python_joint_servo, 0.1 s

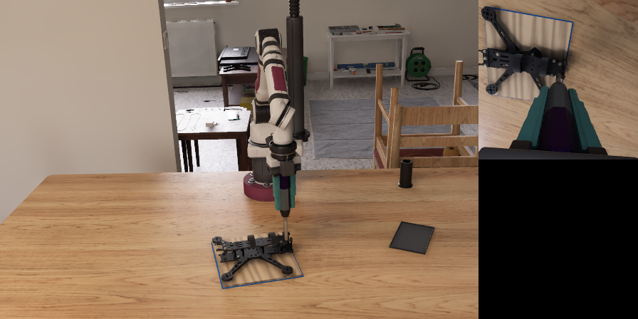R joints -9 28 97 -17 64 -27, 409 64 159, 0 0 -100, -32 95 0, 28. Camera 1703 94 830, -92 -10 -38, -9 99 -6
arm.servo_j([-0.154, 0.495, 1.693, -0.302, 1.119, -0.474])
arm.gripper.move(0.028)

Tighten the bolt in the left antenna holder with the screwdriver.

arm.servo_j([-0.151, 0.480, 1.690, -0.301, 1.134, -0.486])
arm.gripper.move(0.000)
